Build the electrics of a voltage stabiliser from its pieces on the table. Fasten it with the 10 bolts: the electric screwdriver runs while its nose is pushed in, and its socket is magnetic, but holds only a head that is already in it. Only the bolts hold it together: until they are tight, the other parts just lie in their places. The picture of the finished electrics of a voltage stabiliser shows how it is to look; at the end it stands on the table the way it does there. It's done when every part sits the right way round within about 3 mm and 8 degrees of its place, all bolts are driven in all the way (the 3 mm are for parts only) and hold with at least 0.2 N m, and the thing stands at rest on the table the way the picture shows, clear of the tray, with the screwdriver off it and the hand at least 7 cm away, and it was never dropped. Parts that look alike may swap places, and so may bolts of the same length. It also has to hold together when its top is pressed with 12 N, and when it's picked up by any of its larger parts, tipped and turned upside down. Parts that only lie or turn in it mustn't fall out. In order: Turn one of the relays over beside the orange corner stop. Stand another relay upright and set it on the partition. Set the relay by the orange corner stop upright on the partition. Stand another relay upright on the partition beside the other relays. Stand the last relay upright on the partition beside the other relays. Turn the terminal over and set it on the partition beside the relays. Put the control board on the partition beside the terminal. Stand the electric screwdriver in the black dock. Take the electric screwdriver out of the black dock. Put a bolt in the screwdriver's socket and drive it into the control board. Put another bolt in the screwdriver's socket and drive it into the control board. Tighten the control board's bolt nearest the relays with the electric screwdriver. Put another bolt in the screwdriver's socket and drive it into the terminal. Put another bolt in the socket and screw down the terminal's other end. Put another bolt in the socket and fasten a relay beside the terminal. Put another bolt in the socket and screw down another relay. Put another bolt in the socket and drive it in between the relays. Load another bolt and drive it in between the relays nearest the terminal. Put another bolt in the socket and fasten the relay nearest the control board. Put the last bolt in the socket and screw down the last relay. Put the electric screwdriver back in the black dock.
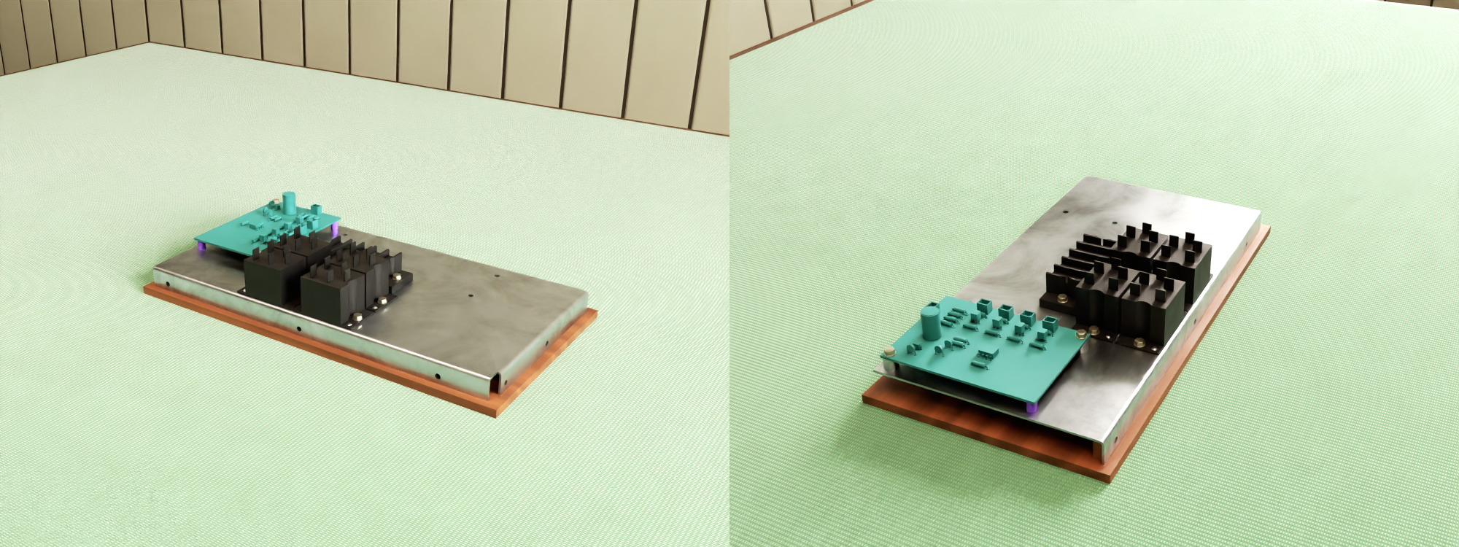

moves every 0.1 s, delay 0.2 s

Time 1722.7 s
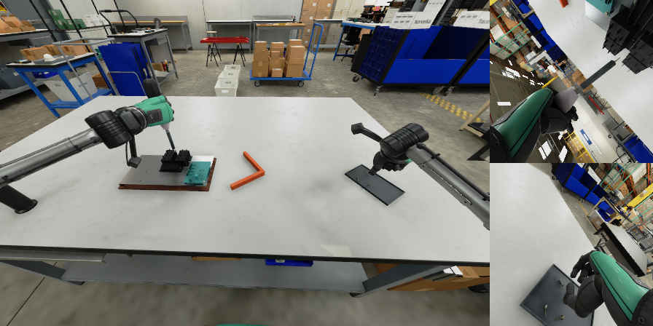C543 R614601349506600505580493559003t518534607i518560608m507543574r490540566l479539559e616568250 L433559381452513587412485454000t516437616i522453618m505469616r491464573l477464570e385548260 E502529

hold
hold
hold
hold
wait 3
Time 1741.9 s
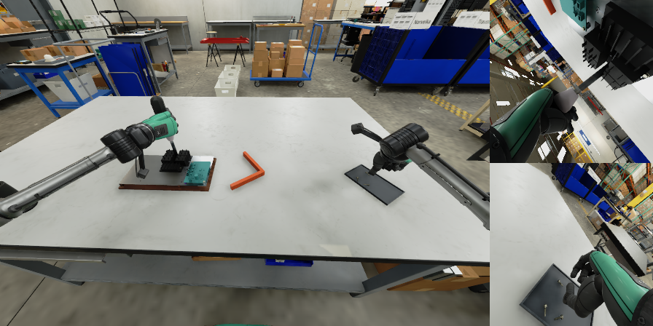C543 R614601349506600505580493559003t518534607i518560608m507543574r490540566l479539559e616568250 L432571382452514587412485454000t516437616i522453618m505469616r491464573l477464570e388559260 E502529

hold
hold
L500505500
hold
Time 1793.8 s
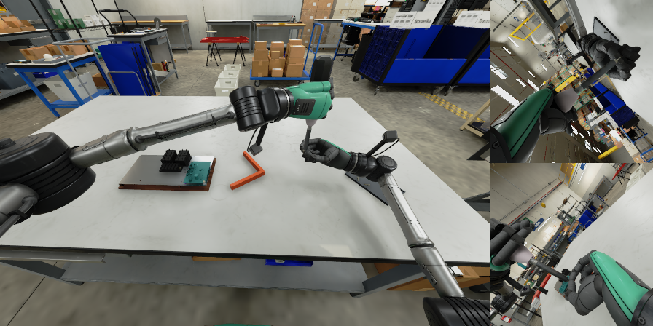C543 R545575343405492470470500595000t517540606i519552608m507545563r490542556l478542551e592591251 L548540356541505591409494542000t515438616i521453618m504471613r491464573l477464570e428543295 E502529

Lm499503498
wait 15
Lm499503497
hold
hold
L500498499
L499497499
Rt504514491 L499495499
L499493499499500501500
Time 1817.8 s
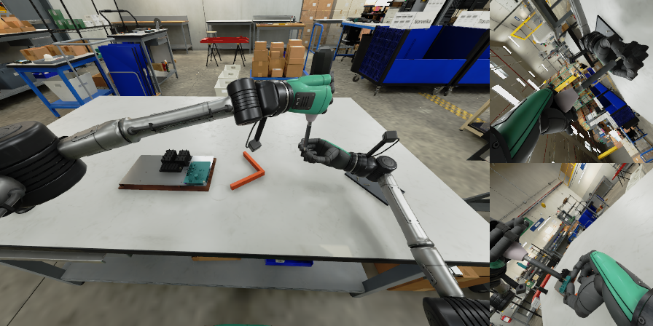C543 R545575343405492470470500595003t517534606i518560608m506544574r490540566l479539559e592591251 L547537356541505591409495542000t515438616i521453618m504471613r491464573l477464570e427538295 E502529

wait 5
Lm499502498
hold
hold
hold
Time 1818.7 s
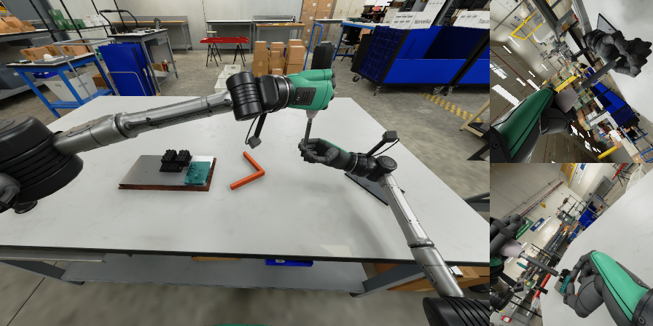C543 R545575343405492470470500595003t517534606i518560608m506544574r490540566l479539559e592591251 L547535356541506591409495542000t515438616i521453618m504471613r491464573l477464570e426537295 E502529

hold
hold
hold
hold
hold
hold
hold
hold
hold
hold
hold
hold
hold
Lm500502499
hold
hold
Lm499503498
hold
Lm499503497
hold
hold
hold
hold
hold
hold
hold
Lm500502498
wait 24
R502500500 L497499499
R510501502501502498500 L489501500499498501500m499502499
R517501504501504496500 L478502502499496501500
R519500503501509493500 L469503503499494501500
R518500500502513491500 L462505505499493501500m499503498
R517501497502515489500 L457507505499491501500
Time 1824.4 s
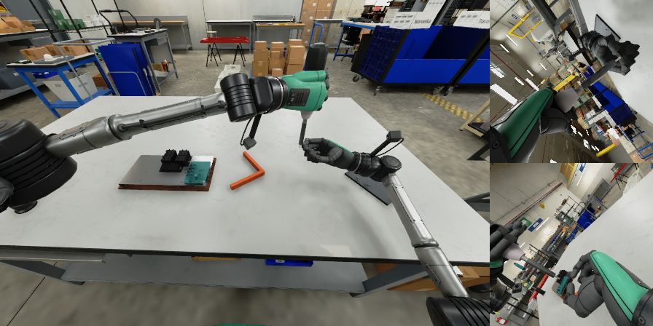C543 R548576344404495473473500596003t517534606i518560608m506544574r490540566l479539559e593590251 L542536356539506592408494539000t515438616i521453618m504471613r491464573l477464570e423537294 E502529

R517502497501516488500 L452507506499489501500m499503497
R516502497501516488500 L451508507499488502500
R514502496500515489500 L451508509499487502500
R513502496499515489500 L450507509498486501500
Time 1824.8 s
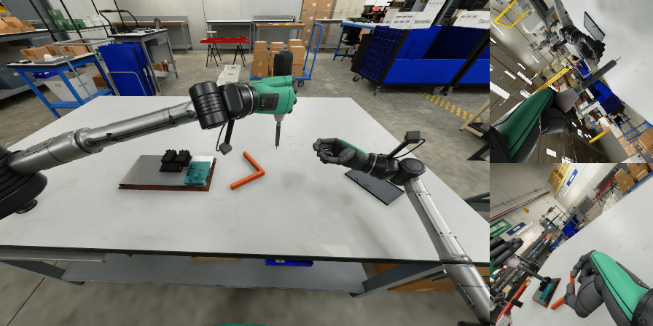C543 R555577345401508490490501600003t517534606i518560608m506544574r490540566l479539559e600590241 L527539358529506595405493530000t515438616i521453618m503471614r491464573l477464570e411542288 E502529

R512502496499515489500 L449506508498486501500
R512502496498515488500 L449506508498486502500m500502498
R511502496497515489500 L449506508498486502500
R511502497497515489500 L449505508499485501500
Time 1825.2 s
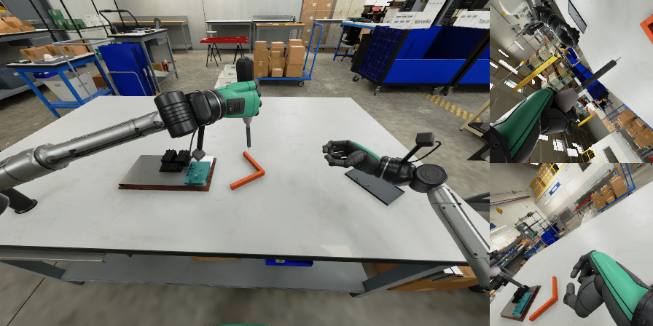C543 R561579344404525513513501599003t517534606i518560608m506544574r490540566l479539559e607587231 L505542363511508599401492512000t515438616i521453618m503471613r491464573l477464570e401545280 E502529

R510502497496515489500 L449507507499485501500
R510502497495515489500 L449507506498486501500
R510502497495515490500 L448508506498486501500
R510503498494516490500 L449507506498486501500
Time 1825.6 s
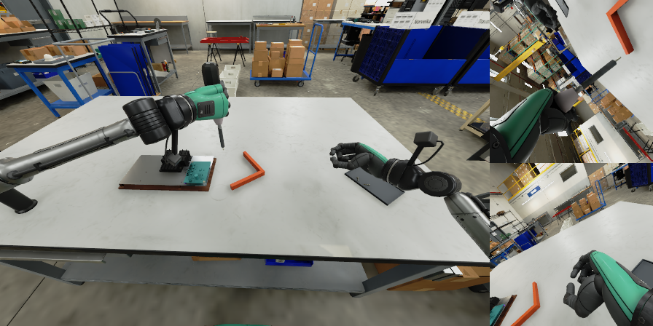C543 R567581344416543533537502593003t517534606i518560608m506544574r490540566l479539559e614581224 L481546367488509599401490489000t515438616i521453618m504471613r491464573l477464570e392546272 E502529

R510503498494516490500 L450506507498487501500
R510502498493516491500 L450506507498488501500
R510502498492515491500 L451506506498489501500
R510502498492515491500 L456506506499490500500
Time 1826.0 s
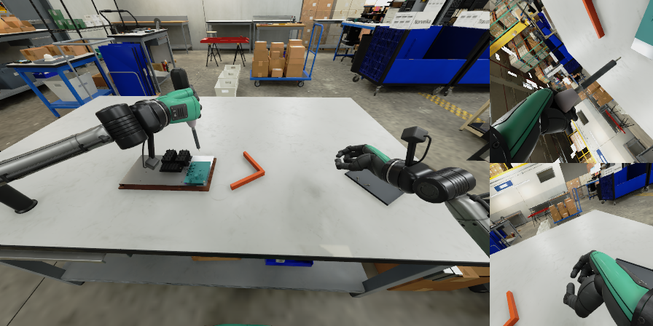C543 R571582344430555545555502583003t517534606i518560608m506544574r490540566l479539559e613582223 L461549369472511595404488473000t515438616i521453618m504471613r491464573l477464570e386545263 E502529

R511503498492516492500 L462505506499492500500
R510503498491516493500 L469507505499493500500
R510503498490515493500 L476509504499495500500
R510503499489515493500 L487512502
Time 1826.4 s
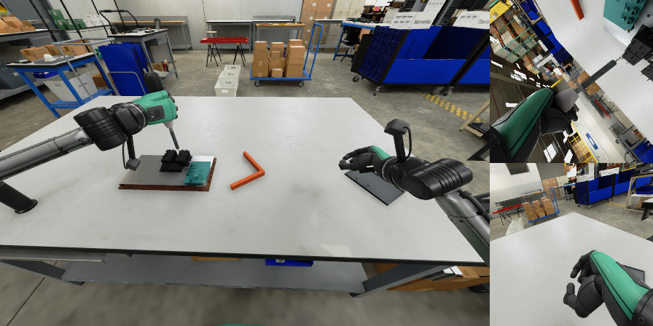C543 R577584343451569553575502566003t517534606i518560608m506544574r490540566l479539559e611584227 L439552373457511589410487458000t515438616i521453618m504471613r491464573l477464570e383544257 E502529

R510504500489515494500 L495512500499499499500
R509503500489515495500
R509502500489515495500 L501501499
R510501500489515495500
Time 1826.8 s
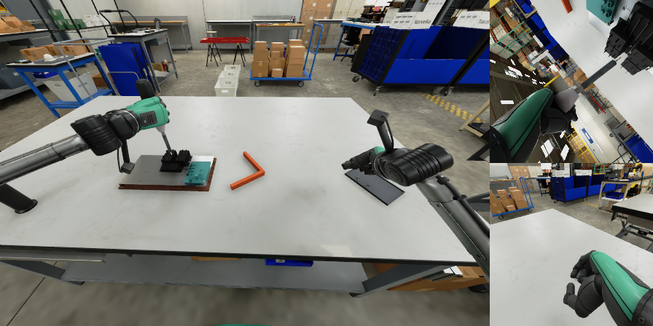C543 R582586343470581551588503548003t517534606i518560608m506544574r490540566l479539559e609583236 L432557374453512587412487454000t515438616i521453618m504471613r491464573l477464570e382545255 E502529

R511502499489515496500
R512504499488515497500
R512505500488515498500
R510504502489515499500e506477524
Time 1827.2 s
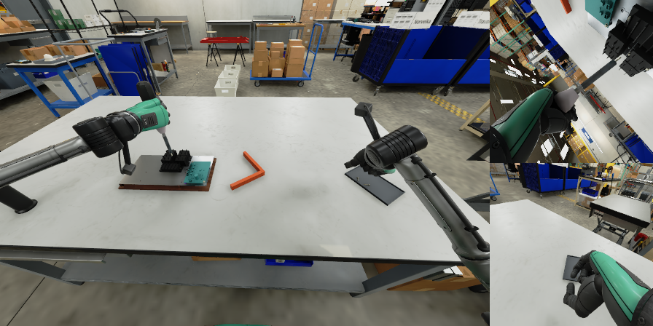C543 R586587343484589544596503529003t517534606i518560608m506544574r490540566l479539559e605583248 L432558374452512587412487454000t515438616i521453618m504471613r491464573l477464570e382545255 E502529

R509504502489514499500e528448523
R513505500489515500500e534433521
R516507497488516501500e522440518
R516508497488516502500e509454517
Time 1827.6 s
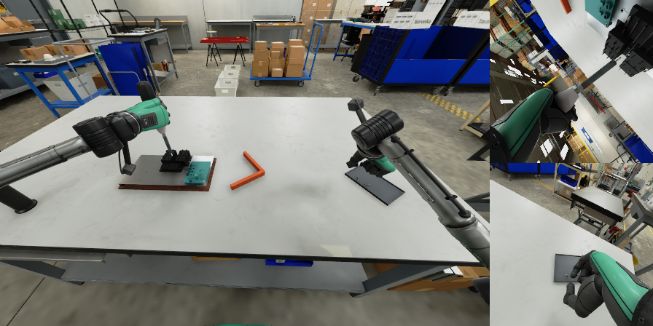C543 R591590343495596529600503505003t517534606i518560608m506544574r490540566l479539559e608572258 L432558374452512587412487454000t515438616i521453618m504471613r491464573l477464570e382545255 E502529

R514509499488515503500e500465517
R511512500488515503500e494475518
R507514501489514503500e491482518
R503515501493510503500 Le499497500
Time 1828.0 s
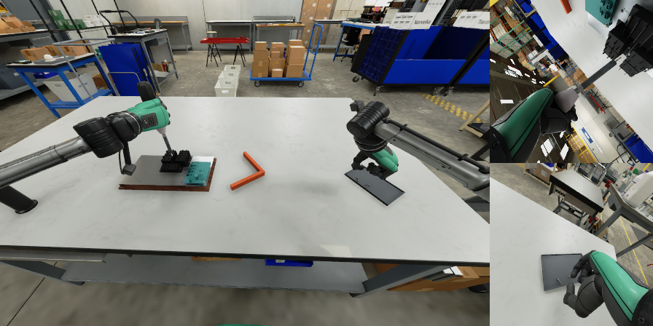C543 R598594342498599513598504481003t517534606i518560608m506544574r490540566l479539559e614552265 L432558374452512587412487454000t515438616i521453618m504471613r491464573l477464570e382545255 E502529

R501513500497505502500
R500508499
hold
R500500499500500500500
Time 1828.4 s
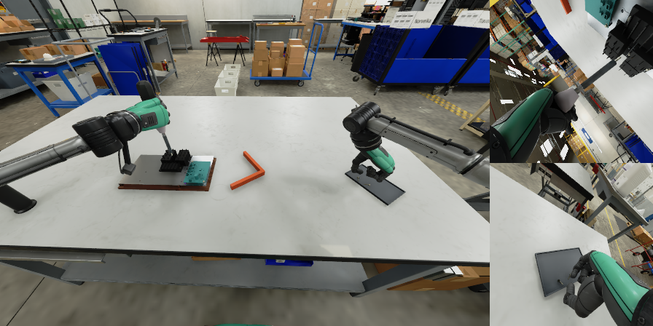C543 R599600341496600503594505466003t517534606i518560608m506544574r490540566l479539559e611548270 L432558374452512587412487454000t515438616i521453618m504471613r491464573l477464570e382545255 E502529

R500499500
hold
hold
hold
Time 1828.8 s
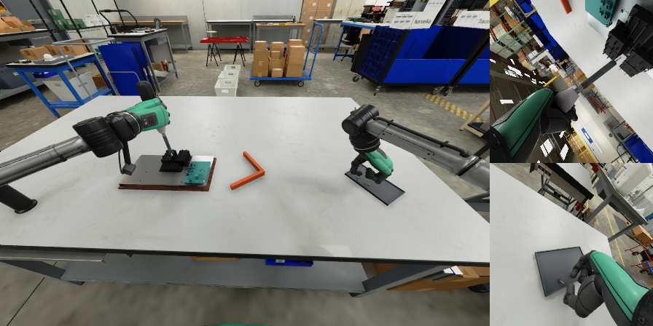C543 R599601341496600502594505466003t517534606i518560608m506544574r490540566l479539559e610548270 L432558374452512587412487454000t515438616i521453618m504471613r491464573l477464570e382545255 E502529

hold
hold
hold
hold
hold
hold
hold
hold
hold
hold
hold
hold
hold
hold
hold
hold
hold
hold
hold
hold
hold
hold
hold
Lm499502499
hold
hold
Lm499503498
hold
Lm500503497
hold
hold
Lm499502498
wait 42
L500499499
L500501499
L501503500
L501504500
L501505499
L500505499
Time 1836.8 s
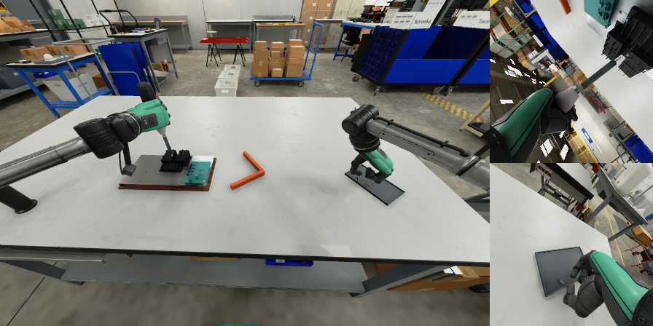C543 R599601342496600502594505466003t517534606i518560608m506544574r490540566l479539559e610548270 L432559374452512587412487454000t515438616i521453618m503471613r491464573l477464570e382545255 E502529

L500505499
L500504499
L500504499
L500504499
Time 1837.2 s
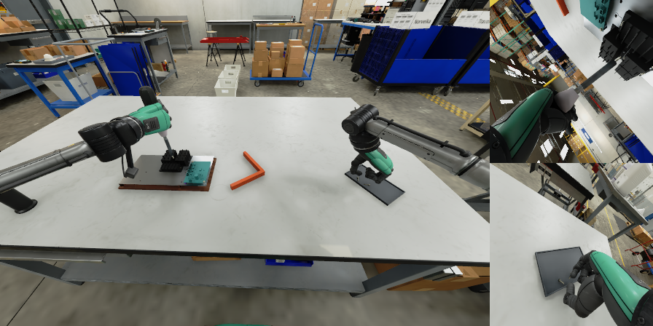C543 R599601342496600502594505466003t517534606i518560608m506544574r490540566l479539559e610548270 L432561374452512587412487454000t515438616i521453618m503471613r491464573l477464570e382546255 E502529

L500504499
L500504499
L500504500
L499505500
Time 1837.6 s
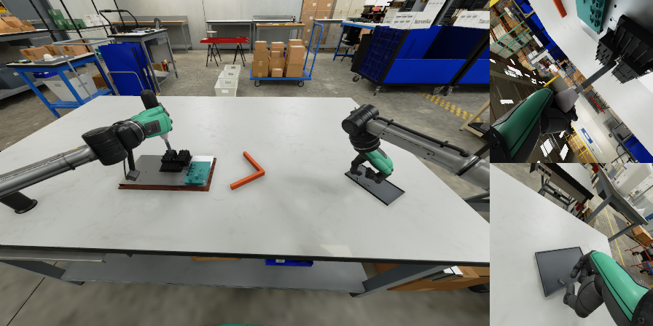C543 R599601342496600502594505466003t517534606i518560608m506544574r490540566l479539559e610548270 L432564374452512587412487454000t515438616i521453618m503471613r491464573l477464570e382547255 E502529

L499504499
L499503499
hold
L500500499
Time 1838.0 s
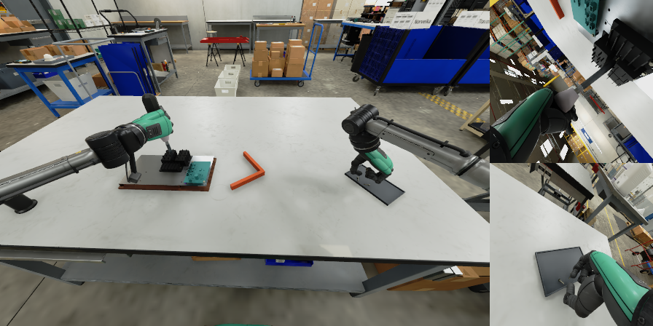C543 R599601342496600502594505466003t517534606i518560608m506544574r490540566l479539559e610548270 L432566374452512587412487454000t515438616i521453618m503471613r491464573l477464570e382548255 E502529

L500500499
L500501499
hold
L501500500
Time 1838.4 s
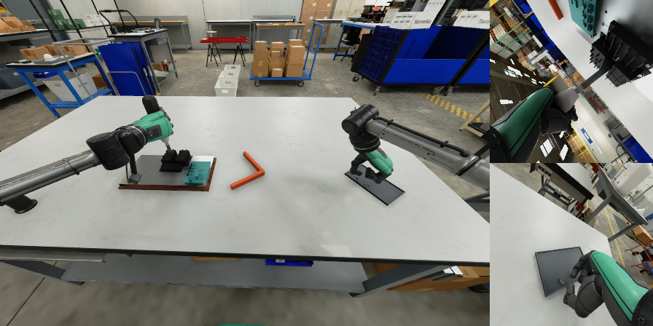C543 R599601342496600502594505466003t517534606i518560608m506544574r490540566l479539559e610548270 L432567374452512587412487454000t515438616i521453618m503471613r491464573l477464570e382548255 E502529

hold
L501500499
hold
L500500499
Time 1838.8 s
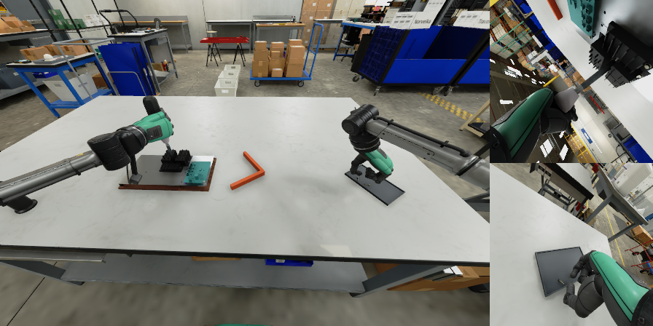C543 R599601342496600502594505466003t517534606i518560608m506544574r490540566l479539559e610548270 L432567374452512587412487454000t515438616i521453618m503471613r491464573l477464570e382548255 E502529

hold
L501500499
L501500499
L501501499
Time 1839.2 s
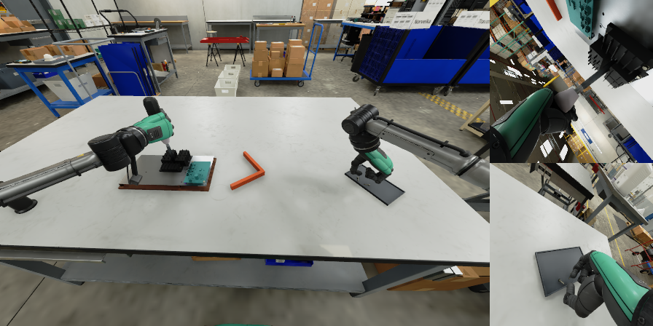C543 R599601342496600502594505466003t517534606i518560608m506544574r490540566l479539559e610548270 L432568374452512587412486454000t515438616i521453618m503471613r491464573l477464570e382548255 E502529

hold
L501501499
L501501499
L500501499
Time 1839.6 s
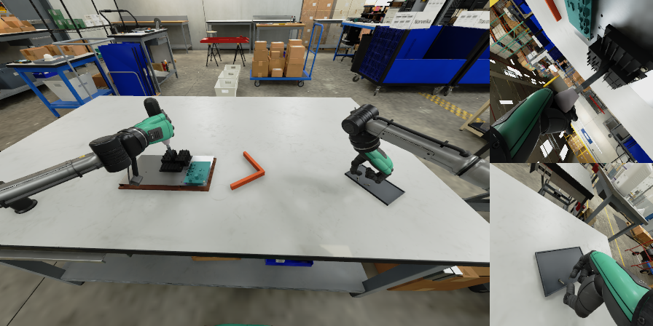C543 R599601342496600502594505466003t517534606i518560608m506544574r490540566l479539559e610548270 L432569374452512587412486454000t515438616i521453618m503471613r491464573l477464570e383549255 E502529

hold
L500499499
hold
hold
hold
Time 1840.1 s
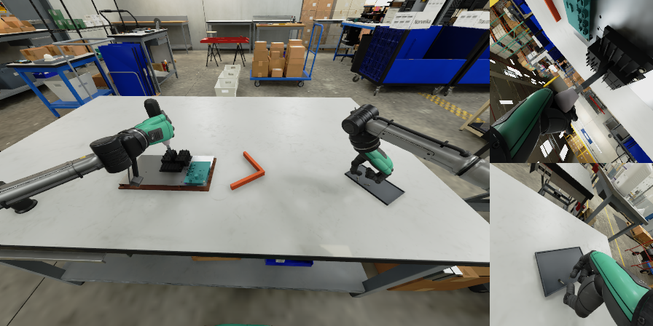C543 R599601342496600502594505466003t517534606i518560608m506544574r490540566l479539559e610548270 L432569374452512587412486454000t515438616i521453618m503471613r491464573l477464570e383549255 E502529

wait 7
L501500500
L501503500
L501505499
L500505499
L500505500
L500505500
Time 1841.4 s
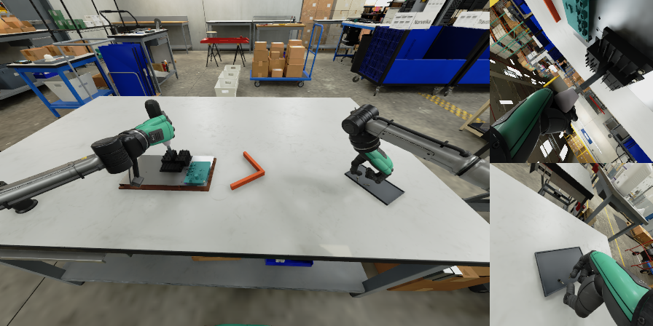C543 R599601342496600503594505466003t517534606i518560608m506544574r490540566l479539559e610548271 L432570374453512587412486454000t515438616i521453618m503471613r491464573l477464570e383549255 E502529

L501505499
L501505499
hold
hold
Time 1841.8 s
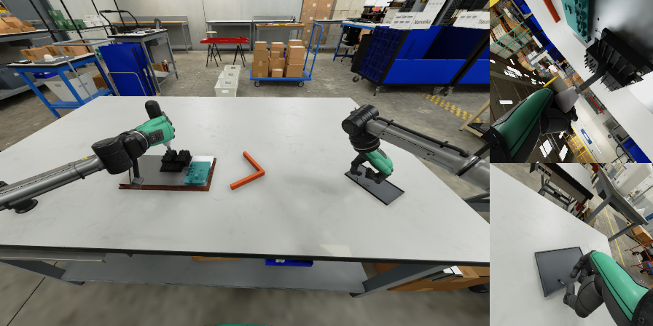C543 R599601342496600503594505466003t517534606i518560608m506544574r490540566l479539559e610548271 L432570374453512587412487454000t515438616i521453618m503471613r491464573l477464570e383549255 E502529

hold
L500505500
hold
hold
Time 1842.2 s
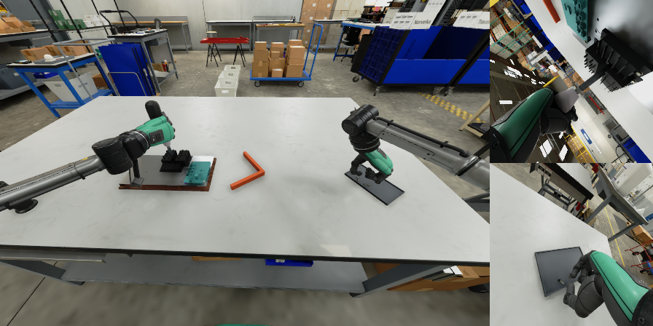C543 R599601342496600503594505466003t517534606i518560608m506544574r490540566l479539559e610548271 L432571374453512587412487454000t515438616i521453618m503471613r491464573l477464570e383549255 E502529

L501504499
hold
hold
hold
